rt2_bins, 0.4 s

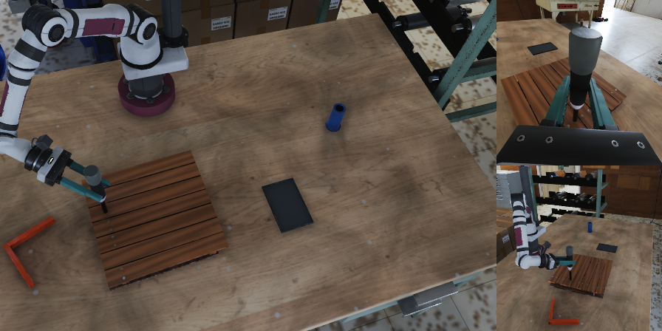R 392 -185 170, 58 74 -34, 79 -61 0, 29. Camera 1003 -117 1210, -47 24 -85, 32 94 8

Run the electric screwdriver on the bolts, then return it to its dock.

0 129 127 128 128 128 97 254
